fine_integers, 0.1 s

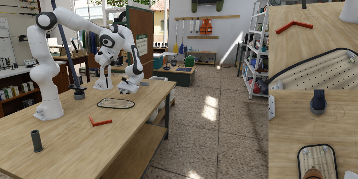R 328 -26 323, -55 -1 -84, -2 100 0, 33. L 430 40 97, -25 -89 -38, -96 27 0, 16. Camera 1133 -1221 605, -40 86 -32, 91 42 -2
32763,-2629,32299,236,-25595,8,3277,43008,4015,9656,12503,-16428,8323,1645

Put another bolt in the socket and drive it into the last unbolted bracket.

29573,-5789,30234,250,-25663,30,2282,41715,1734,6821,14086,-18544,6921,1400
